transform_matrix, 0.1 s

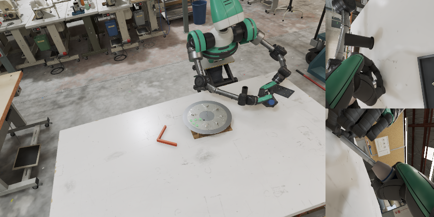R 689 90 46, 62 53 -58, -18 82 55, 0, tips 36 64 103, 20 36 70, 6 35 70, -9 31 66, -21 29 64. L 554 106 0, 47 -25 -84, 46 89 0, 0, tips 18 -41 106, 19 -51 107, 6 -44 67, -10 -42 59, -21 -41 54. Base. Camera 1561 -770 1064, -75 12 -66, 26 96 -13
right matrix: -0.766 -0.175 0.619 0.689 0.239 0.816 0.526 0.090 -0.597 0.551 -0.583 0.046; gripper: 0.000; thumb: 0.036 0.064 0.103; index: 0.020 0.036 0.070; middle: 0.006 0.035 0.070; ring: -0.009 0.031 0.066; little: -0.021 0.029 0.064
left matrix: -0.751 0.460 0.474 0.554 0.387 0.888 -0.248 0.106 -0.535 -0.003 -0.845 0.000; gripper: 0.000; thumb: 0.018 -0.041 0.106; index: 0.019 -0.051 0.107; middle: 0.006 -0.044 0.067; ring: -0.010 -0.042 0.059; little: -0.021 -0.041 0.054
base: 0.000 0.000 0.000

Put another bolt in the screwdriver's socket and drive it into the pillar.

right matrix: -0.768 -0.173 0.616 0.688 0.237 0.818 0.525 0.091 -0.595 0.549 -0.587 0.045; thumb: 0.034 0.066 0.102; index: 0.022 0.044 0.056; middle: 0.006 0.043 0.057; ring: -0.010 0.040 0.052; little: -0.022 0.039 0.048
left matrix: -0.751 0.460 0.474 0.554 0.387 0.888 -0.249 0.106 -0.535 -0.003 -0.845 -0.002; thumb: 0.019 -0.043 0.105; index: 0.019 -0.048 0.106; ring: -0.010 -0.042 0.060
